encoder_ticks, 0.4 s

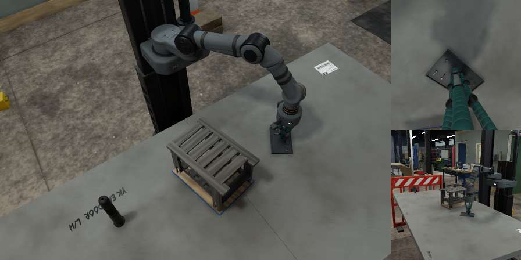R joints -15 -13 73 68 -12 45 -123, 615 255 15, 0 0 -100, 66 75 0, 9. Torso joints 801. Base. Camera 1176 -459 1242, -54 26 -80, 53 84 -8
1876,1902,2876,2826,1914,2563,652,9,801,0,0,2048

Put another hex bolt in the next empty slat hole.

1928,1883,2766,2982,2017,2471,688,8,801,0,0,2048
